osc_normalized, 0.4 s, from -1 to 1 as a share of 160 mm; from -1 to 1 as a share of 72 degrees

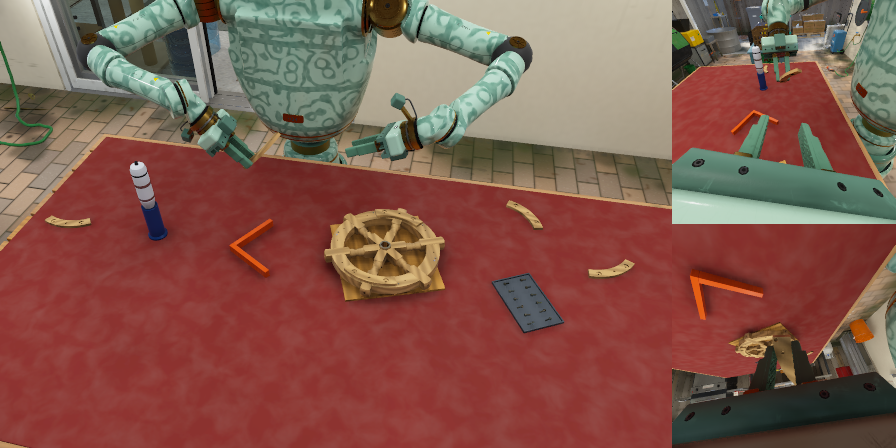R 406 -36 181, -7 67 -74, -99 -11 0, 22. L 398 224 248, 2 -92 -39, -96 9 -25, 42. Base. Camera 1426 432 985, -71 -18 -68, -23 97 -1

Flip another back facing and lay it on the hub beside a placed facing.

[0.045, 0.535, 0.286, 0.350, 0.025, -0.049, 1.00, 0.081, -0.270, 0.260, -0.251, -0.043, -0.020, 0.23, 0.000, 0.000, 0.000]
